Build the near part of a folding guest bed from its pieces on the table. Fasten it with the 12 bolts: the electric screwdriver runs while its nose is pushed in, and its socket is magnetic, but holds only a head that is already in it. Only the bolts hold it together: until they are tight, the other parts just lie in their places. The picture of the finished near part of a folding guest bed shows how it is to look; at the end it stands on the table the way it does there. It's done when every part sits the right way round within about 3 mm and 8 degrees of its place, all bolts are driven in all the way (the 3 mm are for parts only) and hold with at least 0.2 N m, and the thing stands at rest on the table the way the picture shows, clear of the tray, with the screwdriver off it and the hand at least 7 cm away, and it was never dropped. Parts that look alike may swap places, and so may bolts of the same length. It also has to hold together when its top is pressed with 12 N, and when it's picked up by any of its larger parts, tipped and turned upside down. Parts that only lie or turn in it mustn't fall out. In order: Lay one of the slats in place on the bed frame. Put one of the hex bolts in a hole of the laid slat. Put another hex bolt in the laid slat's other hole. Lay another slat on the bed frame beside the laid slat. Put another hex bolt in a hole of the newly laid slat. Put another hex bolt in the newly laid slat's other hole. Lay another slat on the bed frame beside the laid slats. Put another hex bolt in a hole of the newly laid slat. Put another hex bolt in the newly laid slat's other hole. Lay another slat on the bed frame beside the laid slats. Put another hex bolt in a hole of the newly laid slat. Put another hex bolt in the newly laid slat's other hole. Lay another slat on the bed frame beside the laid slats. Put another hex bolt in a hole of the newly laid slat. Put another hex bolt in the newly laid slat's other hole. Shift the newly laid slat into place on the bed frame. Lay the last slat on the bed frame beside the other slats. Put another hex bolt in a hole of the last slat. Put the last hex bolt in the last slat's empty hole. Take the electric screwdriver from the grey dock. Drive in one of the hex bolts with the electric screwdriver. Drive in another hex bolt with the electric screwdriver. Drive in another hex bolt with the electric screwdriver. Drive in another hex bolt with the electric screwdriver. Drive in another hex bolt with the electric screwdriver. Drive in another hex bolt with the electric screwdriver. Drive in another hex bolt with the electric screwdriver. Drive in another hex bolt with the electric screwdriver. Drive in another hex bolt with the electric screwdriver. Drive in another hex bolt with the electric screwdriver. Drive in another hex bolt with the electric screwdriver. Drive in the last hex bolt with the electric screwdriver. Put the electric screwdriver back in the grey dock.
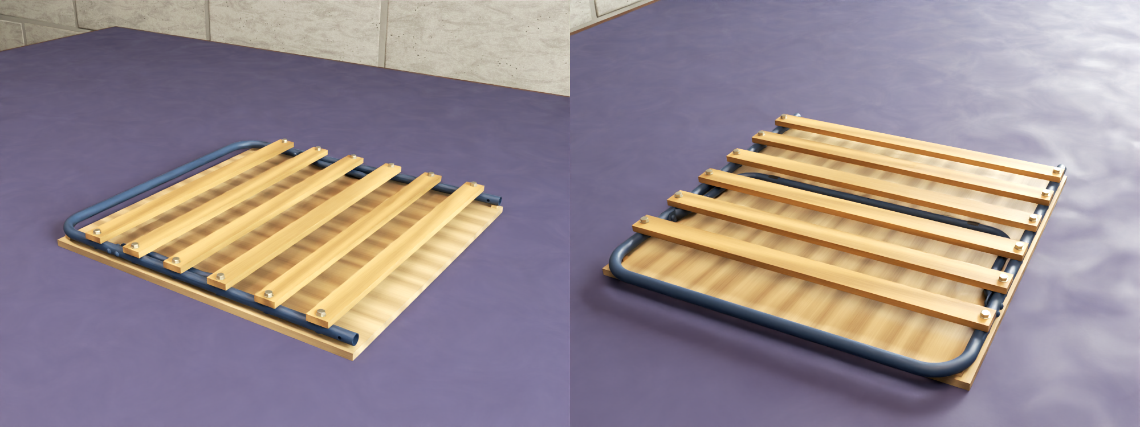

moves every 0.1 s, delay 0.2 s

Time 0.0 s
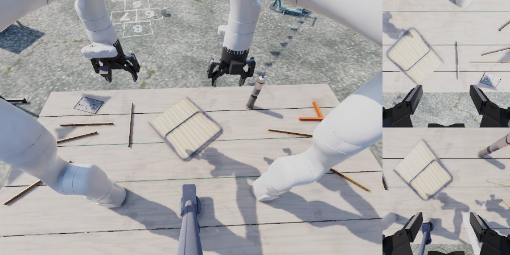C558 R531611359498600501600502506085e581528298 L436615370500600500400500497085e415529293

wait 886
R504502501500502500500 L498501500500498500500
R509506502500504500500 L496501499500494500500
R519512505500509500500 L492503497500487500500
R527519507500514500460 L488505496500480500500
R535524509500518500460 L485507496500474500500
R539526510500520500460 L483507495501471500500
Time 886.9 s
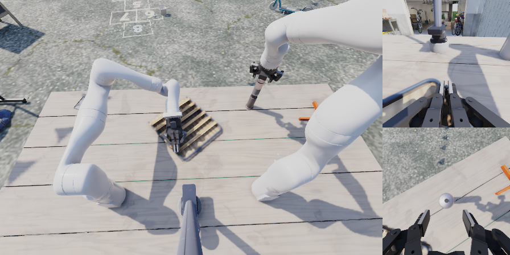C558 R583644404518590539589501455063e575530309 L481696335511537408401501488006e410623388

hold
hold
hold
hold
hold
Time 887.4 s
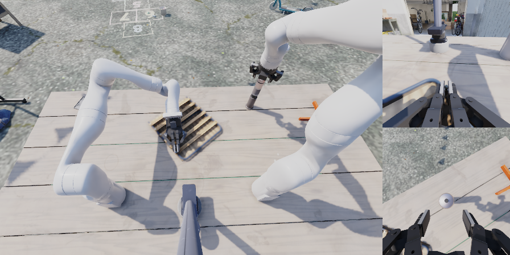C558 R583644404518590539589501455063e575530309 L481696335511537408401501488006e410623388

hold
L500500500500500500504
hold
hold
hold
hold
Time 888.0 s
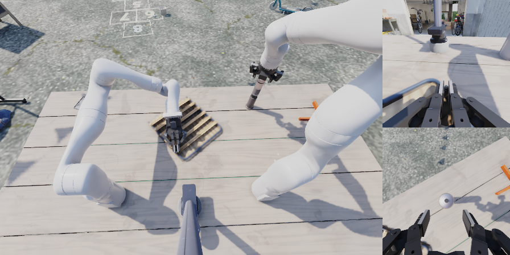C558 R583644404518590539589501455063e575530309 L481696335511537408401501488010e410623388

L500496500
L500490500
L495485503503497500500
L488484507506494501500
L476486514511489502500
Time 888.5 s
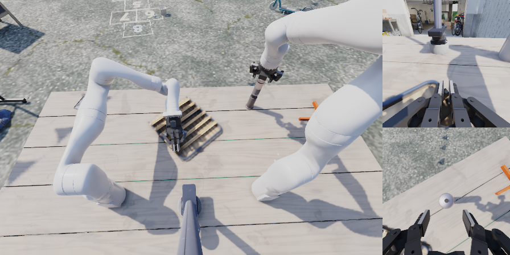C558 R583644404518590539589501455063e575530309 L481693335512538408401501487010e408620387

L466489519515484504500
L457492525518480506500
L453493525519479507500
L450494526518478508500
L449494527517478509500
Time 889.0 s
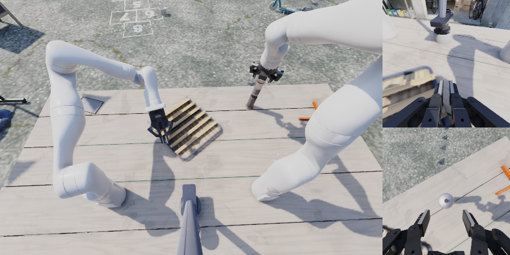C558 R583644404518590539589501455063e575530309 L463687345532562428408500460010e380592373

L449495527515478510500
L451496527514479510500
L452497526512479511500
L452497526511479512500
L452497526510478512500
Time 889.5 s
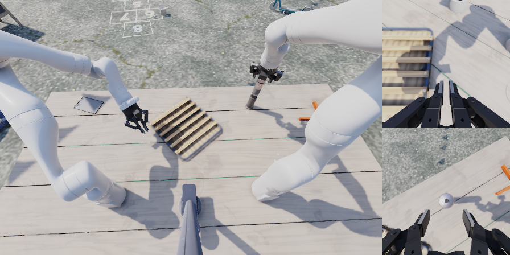C558 R583644404518590539589501455063e575530309 L437685359540583462430501428010e363567346

L452497525509478512500
L451498525507479512500
L450499526505479512500
L449500527504478512500
L450501527504478512500
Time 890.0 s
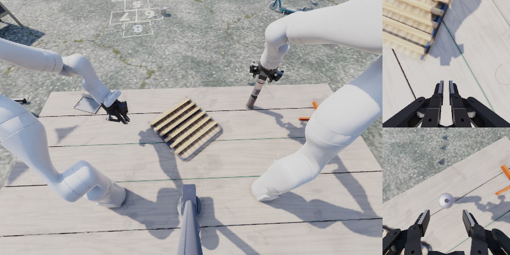C558 R583644404518590539589501455063e575530308 L411684372530595488463500407010e365553329

L451502526503479512500
L452501527503479512500
L452501526502478511500
L452501525501478511500
L452502525501478510500
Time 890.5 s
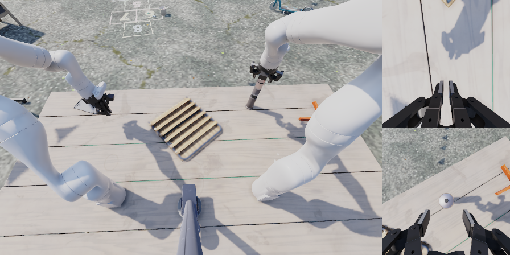C558 R583644404518590539589501455063e575530308 L385684385512599502502502400010e371550328

L452503526501479509500
L451504526501478508500
L452506525501478507500
L452507525501478507500
L452507525500478506500
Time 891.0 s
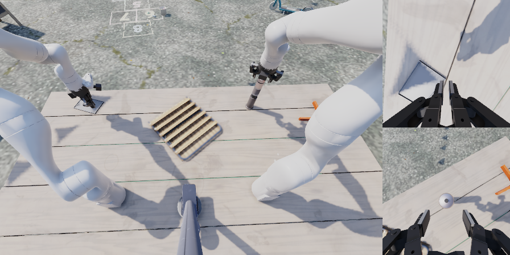C558 R583644404518590539589501455063e575530308 L360685398496600504541506409010e373554337

L454508524501479504500
L454511523501480503500
L462514520501483502500
L472516516501487502500
L483515510502492502500
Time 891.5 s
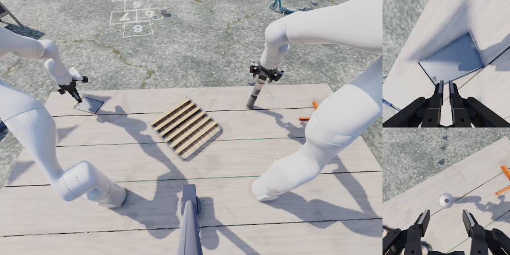C558 R583644404518590539589501455063e575530308 L336690409488599502570510430010e368566349

L492514505502496501500
L498508502501499501500
hold
hold
hold
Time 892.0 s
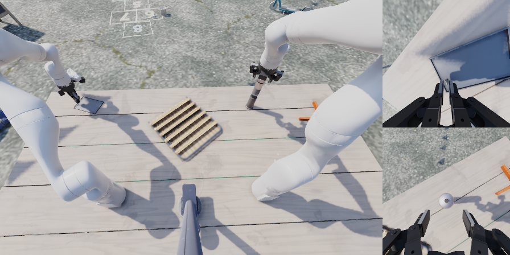C558 R583644404518590539589501455063e575530308 L332696412486599502576512436010e367571352

hold
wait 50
L500503500501498500500
L499506501502496500500
L499508501502495501500
L498508501503494501500
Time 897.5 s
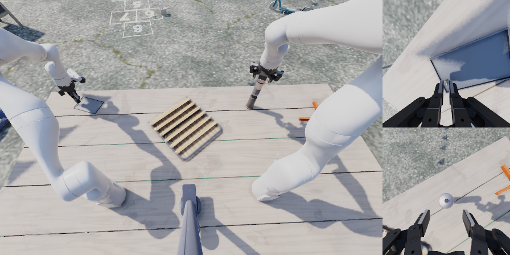C558 R583644404518590539589501455063e575530309 L332696412486599503577513437010e367571352

L499507501502496501500
L499507500
L502505501
L501503500
L499501500
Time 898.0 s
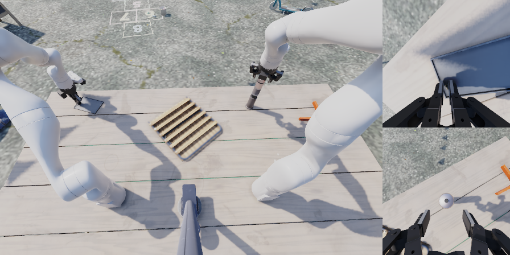C558 R583644404518590539589501455063e575530309 L331700413485599505580515443010e367572354

L499502500
L499502500500500500497
hold
L500502500500499500490
L500502500500499500497
hold
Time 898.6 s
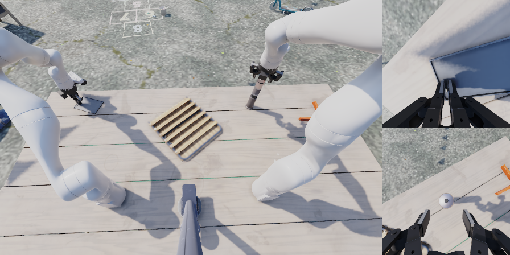C558 R583644404518590539589501455063e575530309 L331701413485599505581516443005e367572354

hold
L501506498500501499507
hold
L499500500500499500500
hold
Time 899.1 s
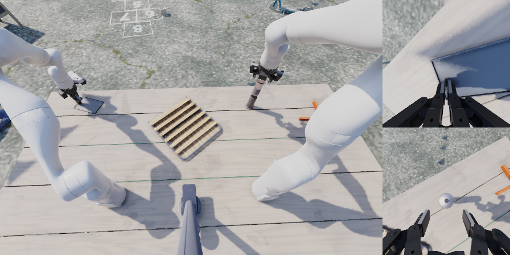C558 R583644404518590539589501455063e575530309 L331700413485599506580516443004e367572353

hold
hold
hold
hold
hold
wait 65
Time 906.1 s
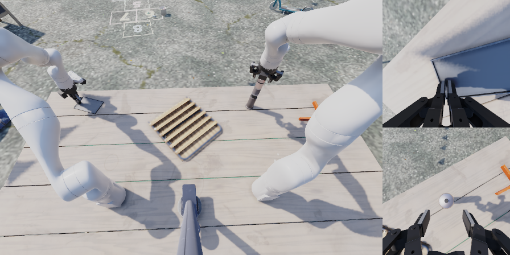C558 R583644404518590539589501455063e575530309 L331700413485599506581516444004e367572353

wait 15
L500500501
L500497501
L500493501500500500519
L500488500
L499485501
L499487500
L500490500
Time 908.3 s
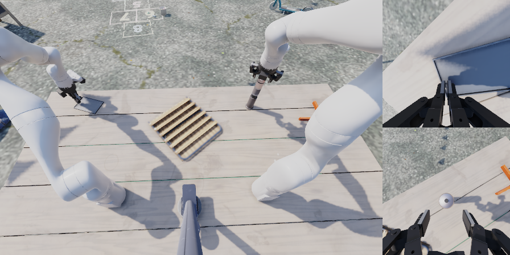C558 R583644404518590539589501455063e575530308 L331696413484599506581516444014e368570352

hold
L500498500
hold
hold
hold
hold
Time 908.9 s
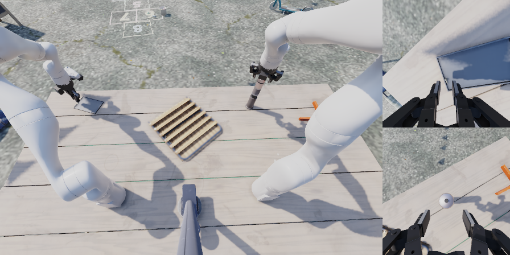C558 R583644404518590539589501455063e575530309 L331693413485599506581516444023e369568351

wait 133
L500500500500499499500
L499501498499494497500
L497504496498488494500
L497507495498483491500
L497510496499483491500
L498511497499487492500
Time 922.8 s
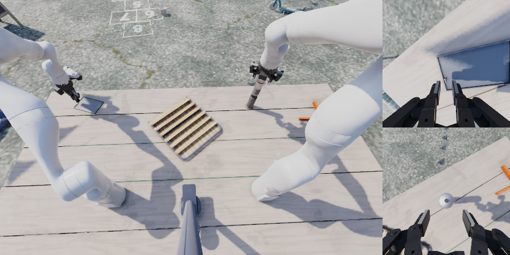C558 R583644404518590539589501455063e575530308 L331694412490599502588510453023e365572352

L499511498499491495500
L498510499
L500508501500499499500
hold
L500501500
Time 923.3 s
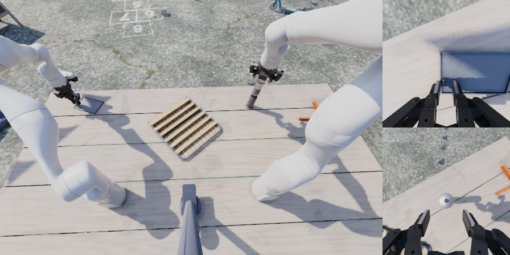C558 R583644404518590539589501455063e575530309 L330699411499600500595501470023e361578353

hold
hold
hold
L500500500
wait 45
L501500500
L502500499
L504500499
L505500498
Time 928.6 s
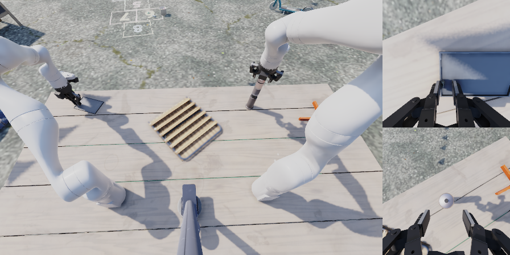C558 R583644404518590539589501455063e575530309 L330700411499600500595501469023e361578353

L505500498
L505499497
L505499497
L505499496
L504501496
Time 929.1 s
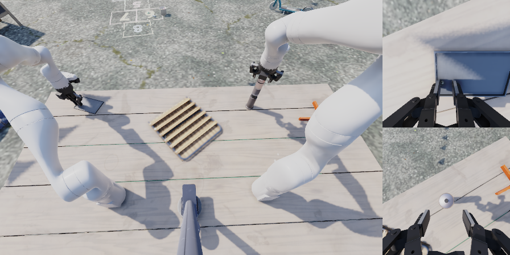C558 R583644404518590539589501455063e575530308 L333700410499600500595501469023e362576353

L503501498
L501499499
L499497500
L497493501
L496490501
